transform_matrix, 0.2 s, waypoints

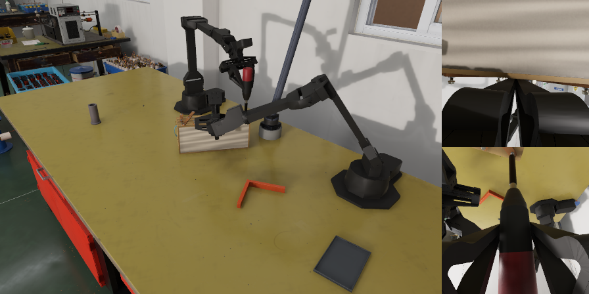R 169 5 270, 16 73 -66, -98 22 0, 35. L 273 -65 135, -57 -76 -31, 80 -60 -1, 0. Camera 1002 781 664, -58 -64 -50, -74 67 1
right matrix: -0.149 -0.975 0.162 0.169 -0.645 0.221 0.732 0.005 -0.749 0.005 -0.662 0.270; gripper: 0.035
left matrix: 0.177 0.800 -0.573 0.273 0.258 -0.600 -0.757 -0.065 -0.950 -0.014 -0.313 0.135; gripper: 0.000

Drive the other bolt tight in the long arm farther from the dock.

right matrix: -0.151 -0.975 0.163 0.170 -0.644 0.223 0.732 0.005 -0.750 0.006 -0.662 0.270; gripper: 0.025
left matrix: 0.178 0.800 -0.573 0.273 0.258 -0.600 -0.758 -0.065 -0.950 -0.013 -0.313 0.135
